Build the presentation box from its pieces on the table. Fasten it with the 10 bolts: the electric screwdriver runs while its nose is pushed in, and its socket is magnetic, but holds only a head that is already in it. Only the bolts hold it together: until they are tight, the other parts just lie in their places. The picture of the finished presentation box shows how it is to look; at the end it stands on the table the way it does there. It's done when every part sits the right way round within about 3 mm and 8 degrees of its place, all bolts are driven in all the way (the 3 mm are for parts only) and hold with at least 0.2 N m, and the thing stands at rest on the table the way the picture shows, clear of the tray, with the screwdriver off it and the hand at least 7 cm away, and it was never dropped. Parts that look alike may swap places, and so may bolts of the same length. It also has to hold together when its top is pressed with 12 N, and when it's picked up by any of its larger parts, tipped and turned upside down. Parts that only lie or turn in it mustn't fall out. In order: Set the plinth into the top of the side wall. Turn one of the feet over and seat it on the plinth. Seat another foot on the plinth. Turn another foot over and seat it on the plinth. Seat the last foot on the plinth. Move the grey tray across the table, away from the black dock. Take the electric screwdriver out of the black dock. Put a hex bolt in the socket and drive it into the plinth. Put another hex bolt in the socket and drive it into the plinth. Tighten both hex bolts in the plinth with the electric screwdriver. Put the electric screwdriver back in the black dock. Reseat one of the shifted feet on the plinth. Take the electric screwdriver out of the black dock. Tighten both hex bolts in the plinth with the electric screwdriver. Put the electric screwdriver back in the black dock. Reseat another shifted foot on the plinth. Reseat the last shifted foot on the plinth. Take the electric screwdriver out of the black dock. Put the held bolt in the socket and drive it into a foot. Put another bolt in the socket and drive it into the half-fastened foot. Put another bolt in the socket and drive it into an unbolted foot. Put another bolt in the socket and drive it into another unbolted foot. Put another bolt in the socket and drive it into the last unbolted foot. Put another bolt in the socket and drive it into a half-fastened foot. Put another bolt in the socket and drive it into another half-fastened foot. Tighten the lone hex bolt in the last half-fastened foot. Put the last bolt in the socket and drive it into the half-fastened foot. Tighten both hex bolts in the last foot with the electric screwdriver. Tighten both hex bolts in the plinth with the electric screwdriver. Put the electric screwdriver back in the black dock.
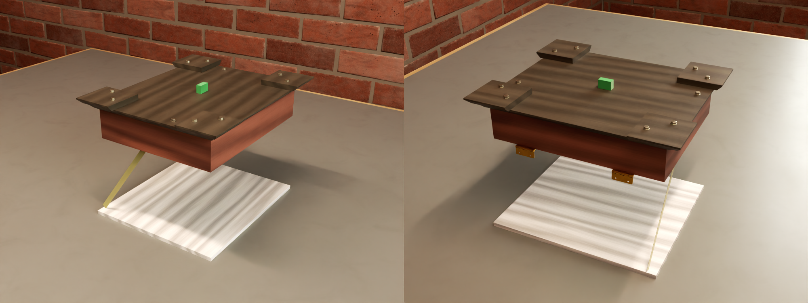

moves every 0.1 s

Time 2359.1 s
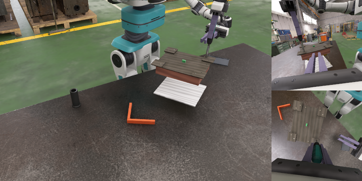C537 R593625528494600503541500591027e523571522 L596648565431514429428500569013e611637681

hold
hold
hold
hold
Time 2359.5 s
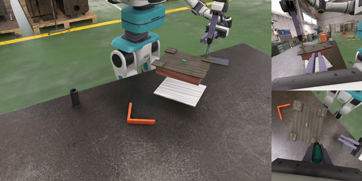C537 R593625528494600503541500591027e523571522 L596648565431514429428500569013e611637681

hold
hold
hold
hold
